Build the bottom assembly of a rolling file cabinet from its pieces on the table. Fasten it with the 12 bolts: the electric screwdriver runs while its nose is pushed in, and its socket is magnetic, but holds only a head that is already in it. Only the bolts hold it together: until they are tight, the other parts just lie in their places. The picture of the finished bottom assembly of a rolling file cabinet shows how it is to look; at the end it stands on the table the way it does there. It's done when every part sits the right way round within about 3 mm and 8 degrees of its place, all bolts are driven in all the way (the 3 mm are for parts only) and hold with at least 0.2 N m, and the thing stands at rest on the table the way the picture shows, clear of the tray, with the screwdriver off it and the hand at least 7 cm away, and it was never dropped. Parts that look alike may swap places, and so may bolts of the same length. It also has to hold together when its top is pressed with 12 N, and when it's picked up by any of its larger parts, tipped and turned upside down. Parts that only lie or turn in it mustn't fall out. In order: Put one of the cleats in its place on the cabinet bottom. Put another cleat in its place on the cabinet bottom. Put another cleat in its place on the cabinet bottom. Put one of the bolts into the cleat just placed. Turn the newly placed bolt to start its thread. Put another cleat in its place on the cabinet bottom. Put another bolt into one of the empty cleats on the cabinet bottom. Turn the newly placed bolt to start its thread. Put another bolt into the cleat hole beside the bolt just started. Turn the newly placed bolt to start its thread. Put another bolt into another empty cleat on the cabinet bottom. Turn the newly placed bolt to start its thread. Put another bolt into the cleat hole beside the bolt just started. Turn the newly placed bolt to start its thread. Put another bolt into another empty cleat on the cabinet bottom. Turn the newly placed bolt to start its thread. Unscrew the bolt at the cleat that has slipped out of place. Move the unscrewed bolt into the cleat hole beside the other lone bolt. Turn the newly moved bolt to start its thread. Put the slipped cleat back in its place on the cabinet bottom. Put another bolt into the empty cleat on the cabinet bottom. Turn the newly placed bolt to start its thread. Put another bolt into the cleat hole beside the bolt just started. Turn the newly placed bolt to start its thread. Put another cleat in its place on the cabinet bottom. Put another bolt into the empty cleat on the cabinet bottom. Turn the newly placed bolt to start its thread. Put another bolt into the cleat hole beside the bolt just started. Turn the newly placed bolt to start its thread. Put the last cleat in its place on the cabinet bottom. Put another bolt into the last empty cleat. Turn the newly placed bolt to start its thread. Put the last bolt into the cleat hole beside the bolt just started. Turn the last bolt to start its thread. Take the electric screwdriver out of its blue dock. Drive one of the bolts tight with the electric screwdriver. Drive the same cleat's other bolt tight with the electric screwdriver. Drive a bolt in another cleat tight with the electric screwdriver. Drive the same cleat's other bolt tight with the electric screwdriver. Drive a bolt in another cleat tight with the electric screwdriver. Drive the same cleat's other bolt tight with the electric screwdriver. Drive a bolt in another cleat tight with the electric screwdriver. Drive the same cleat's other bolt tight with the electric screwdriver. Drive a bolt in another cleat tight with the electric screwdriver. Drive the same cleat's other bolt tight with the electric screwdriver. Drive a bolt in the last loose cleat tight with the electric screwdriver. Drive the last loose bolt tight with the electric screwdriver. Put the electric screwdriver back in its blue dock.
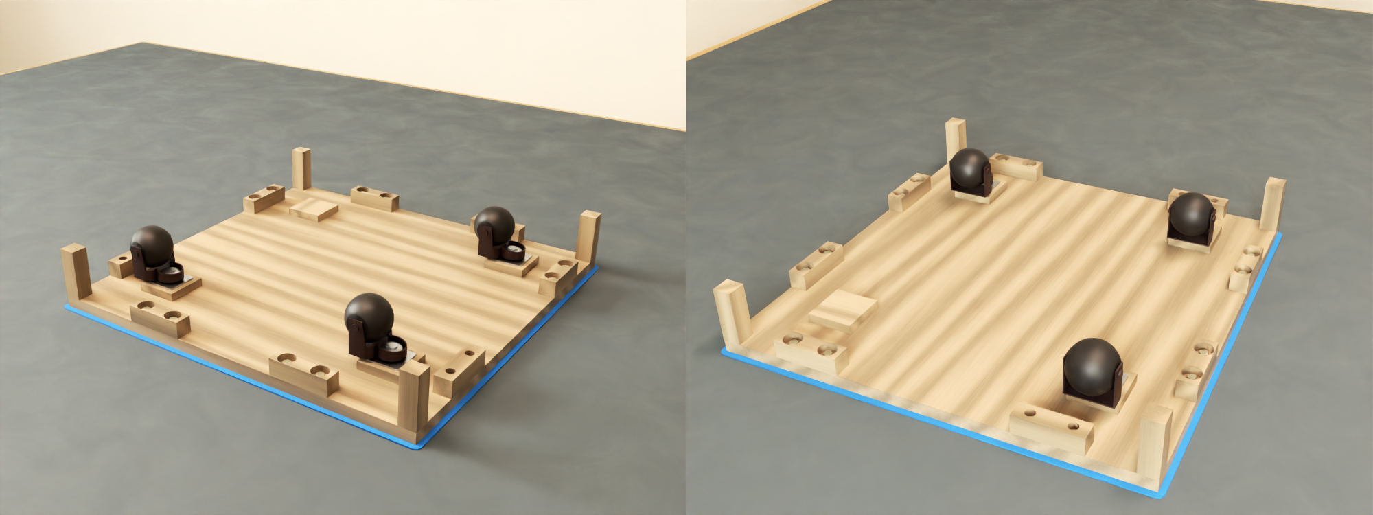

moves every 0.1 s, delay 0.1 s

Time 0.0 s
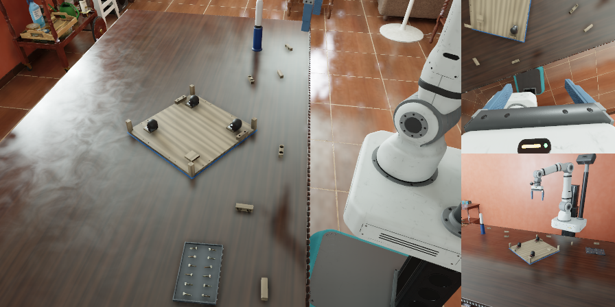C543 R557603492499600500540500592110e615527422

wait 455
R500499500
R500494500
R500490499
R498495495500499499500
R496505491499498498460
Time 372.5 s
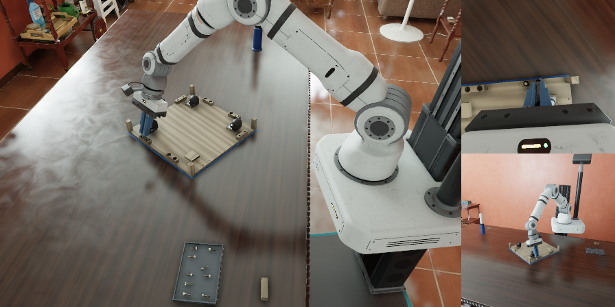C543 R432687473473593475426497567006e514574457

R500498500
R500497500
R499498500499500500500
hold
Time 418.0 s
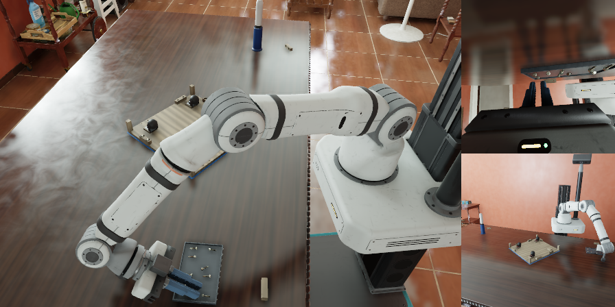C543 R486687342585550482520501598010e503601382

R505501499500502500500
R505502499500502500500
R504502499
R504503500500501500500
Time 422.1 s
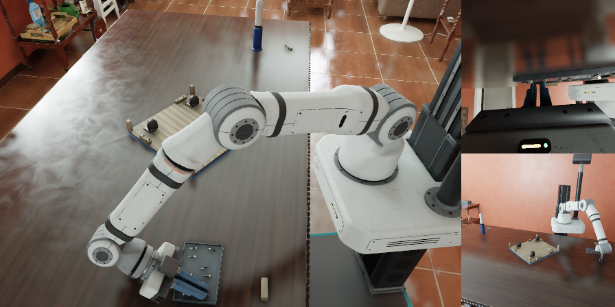C543 R489690342584550480523501597006e503600382

R500500500
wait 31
R500497500
R500491500
R499488505500499502500
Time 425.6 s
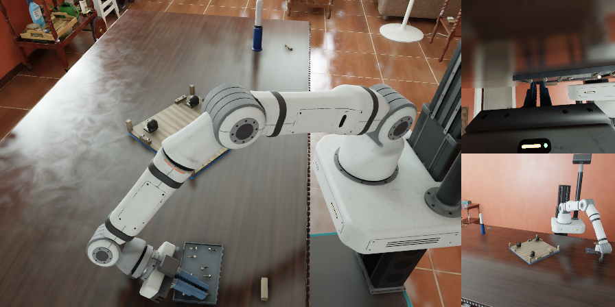C543 R489689342584550480523501597006e503598382

R497489514501497505500
R494492523501494508500
R492494531502491511500
R490495537502490513500
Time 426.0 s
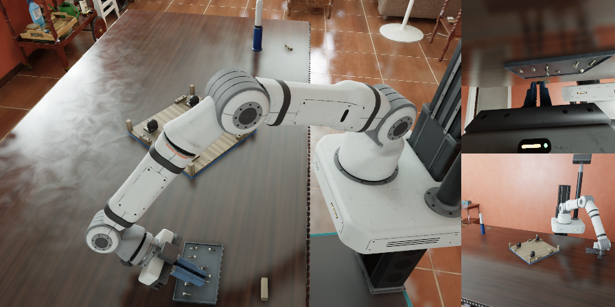C543 R487685351579559487515501599006e505590385

R489496542502489515500
R489496544501488515500
R489496544500488515500
R489496544500488516500
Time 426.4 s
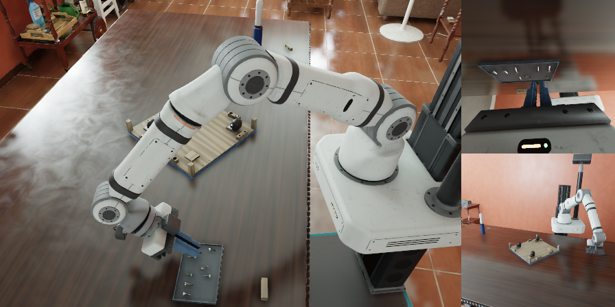C543 R483684367568573498501502600006e507581390

R488497544500488516500
R488498543499488516500
R487498542498489515500
R487496541497489515500
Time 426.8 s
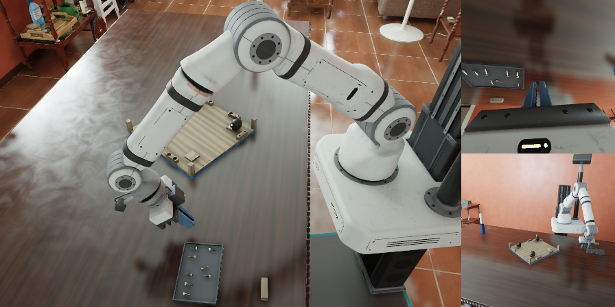C543 R477683388546588507481501598006e514566400

R487496541497488515500
R487496541496488515500
R487496541495488515500
R487495540495489515500
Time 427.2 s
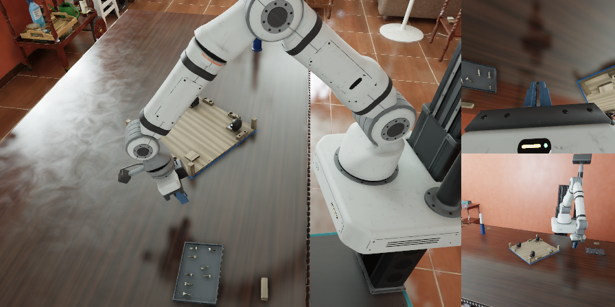C543 R471682406524597507464502593006e520557410

R487495539495489514500
R487495538494489514500
R486495538493488514500
R487495538492489513500
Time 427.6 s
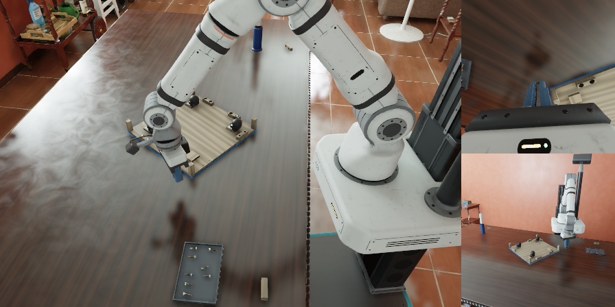C543 R465680422503600500449501586006e525551421

R489495536492489512500
R490497533493490511500
R490498530493491510500
R491499527493491509500
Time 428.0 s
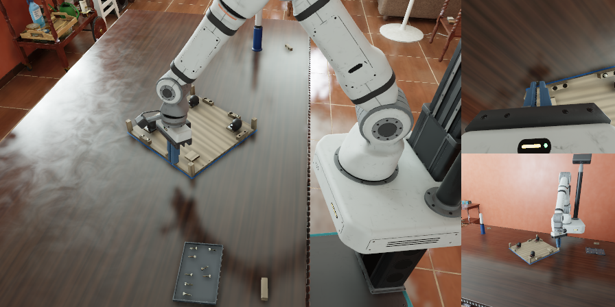C543 R460678437487598488437501577006e528550432

R492500526493492509500
R494500524494493508500
R494500522494493506500
R494502518495494505500
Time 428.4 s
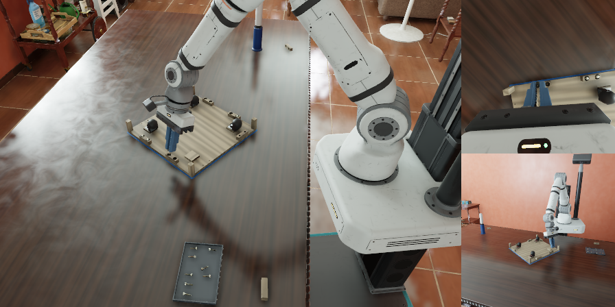C543 R458678446479595478429500571006e528551439

R495506515496496504500
R498509509497497503500
R499509504
R500507501
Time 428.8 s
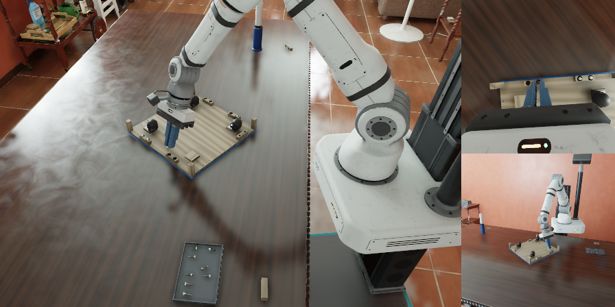C543 R456682452475593472425500566006e526555446

hold
R501501500
hold
hold
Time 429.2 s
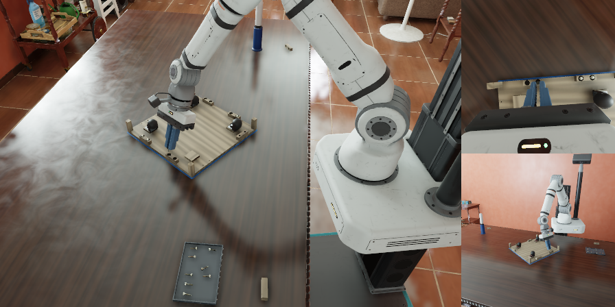C543 R456683452475593472425500566006e525556447

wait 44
R500501500499499499500
R499504500
R500505500499499499500
R501505499
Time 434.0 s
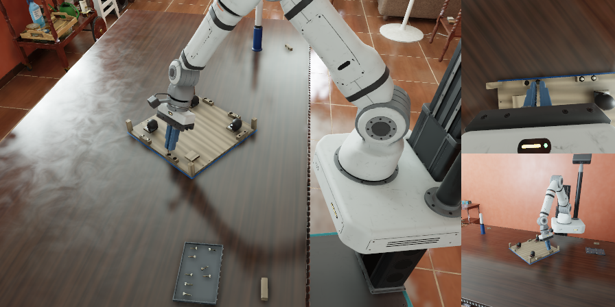C543 R456684452477593471425502566006e525556447

R501505500
R500506500
hold
R500502500
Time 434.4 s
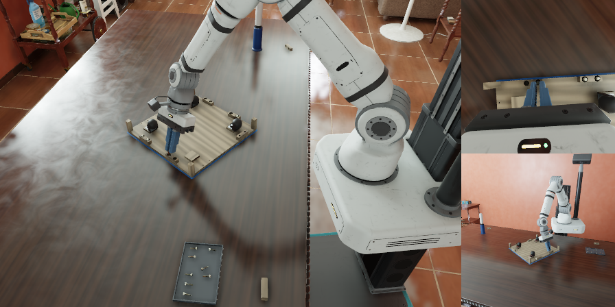C543 R456686452477593470424502565006e523558448

R500501500
hold
R500501500
R500502500
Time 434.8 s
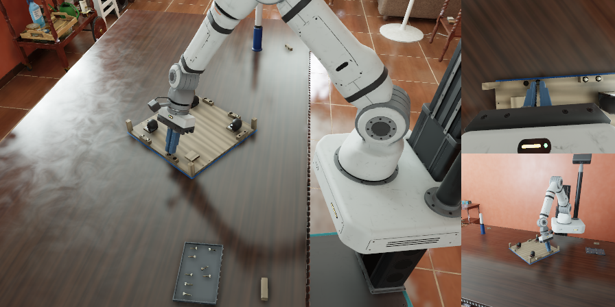C543 R456687452477593470424502565006e523558448

hold
R500502500
hold
R500501500
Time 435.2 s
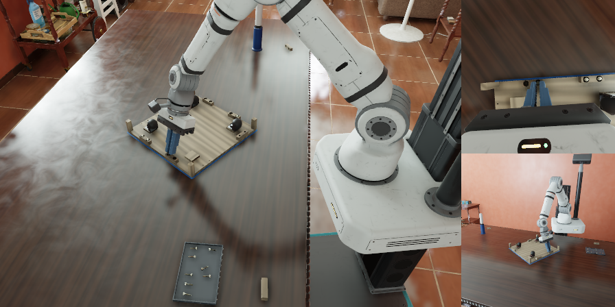C543 R456687452477593470424502565006e523559448

R500501501
hold
hold
hold
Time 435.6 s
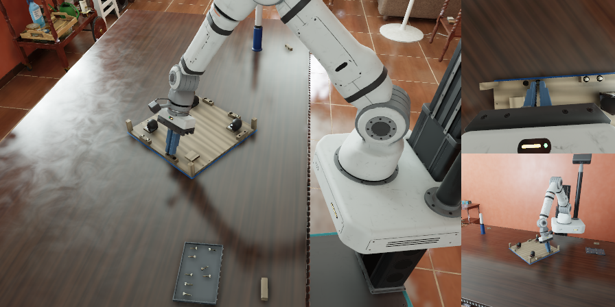C543 R456688452477593470424502565006e522559448

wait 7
R500499499499500500500
hold
R500500500
hold
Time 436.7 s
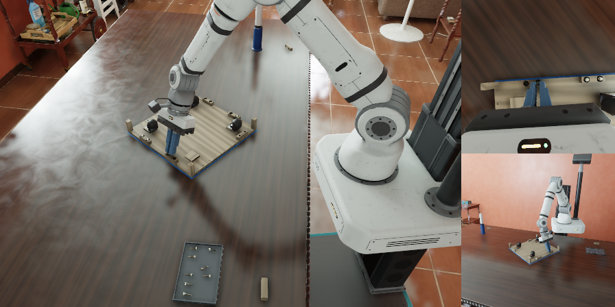C543 R456688452477592469424503565006e522559448

R500500500500500500507
hold
hold
hold
hold
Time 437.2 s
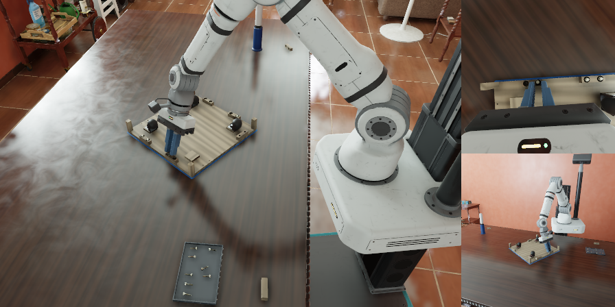C543 R456688452477592469424503565013e522559448

hold
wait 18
R500500500500500500503
R500498500501500499500
R500495499503500498500
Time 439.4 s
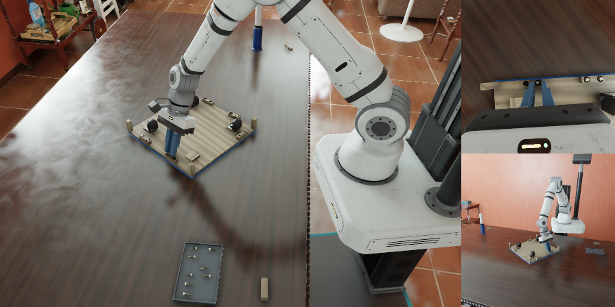C543 R456687452478593470424503565016e522559448

R500495499505500497500
R499498499507500495500
R499499499509500493500
R499499498510500491500
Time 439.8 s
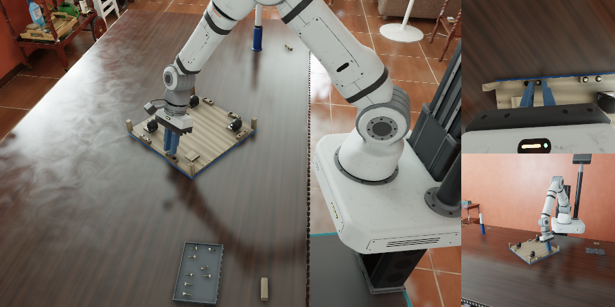C543 R456686451483596477425502566016e522558445

R499498498511500491500
R498498499511500492500
R499498499509501494500
R500498500507501495500
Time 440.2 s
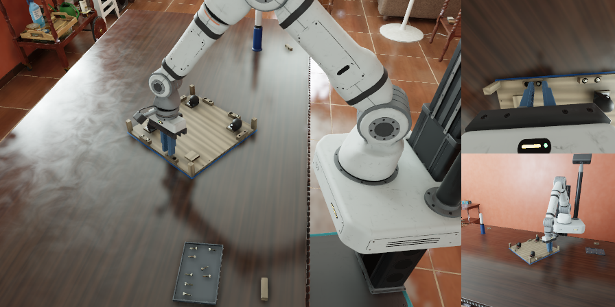C543 R455685451496600494425501566016e520559439

R500499500505500496500
R499500500504500497500
hold
hold
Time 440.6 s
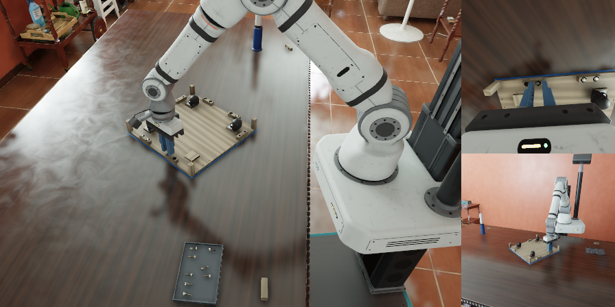C543 R455685451500600500425500566016e518560437

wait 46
R500500500500500500494
R501501500
R501502500500500500494
hold
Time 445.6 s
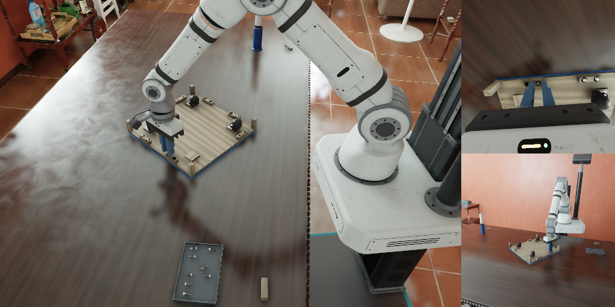C543 R455686451500600499425500566010e518560437

R500501501500500500497
R500501501
R500502501500500500497
R500502500500500500497
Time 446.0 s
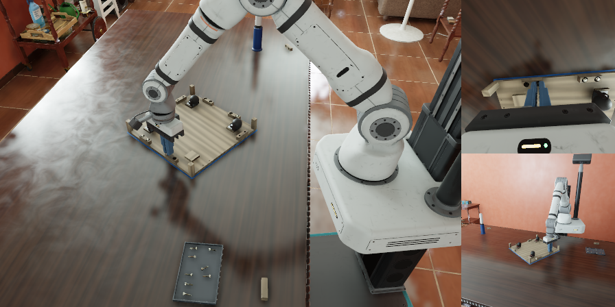C543 R455686451500600499425501567004e518560437

hold
R500501500
R500501500
R500501500
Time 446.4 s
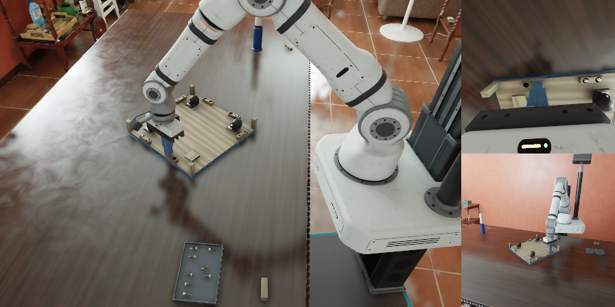C543 R455687451500600499425500567000e518560437

R500502500
R500500500
hold
hold
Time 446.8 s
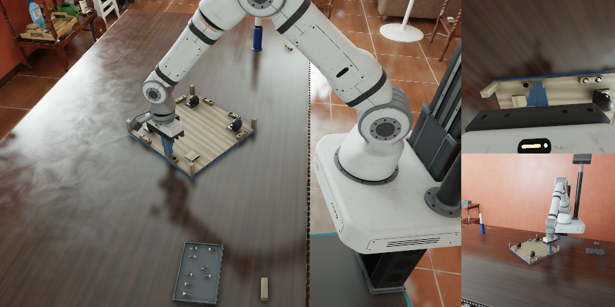C543 R455687451500600499425500567000e518560437

hold
hold
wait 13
R501501500
hold
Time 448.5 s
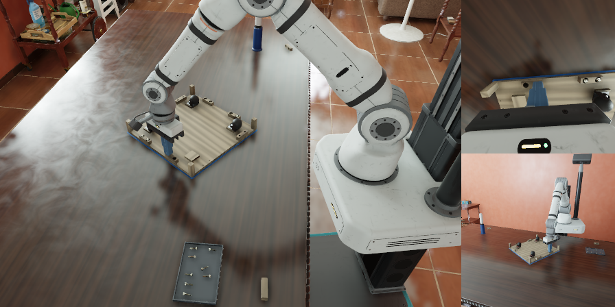C543 R455687451500600499425500567000e518560437

R502502501
hold
hold
R501503500500491500500
